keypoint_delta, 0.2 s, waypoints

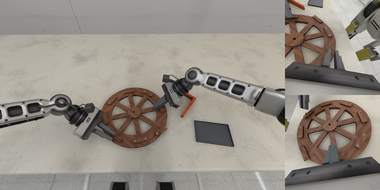R 65 502 316, -65 74 -16, -23 0 97, 0. L -125 495 175, 73 63 -27, -34 0 -94, 11. Base. Head 0 53. Camera 540, 0 80 60, 100 0 0

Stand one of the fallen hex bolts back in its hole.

R500501500 L510508496501500502501499502 B500500500 E500500
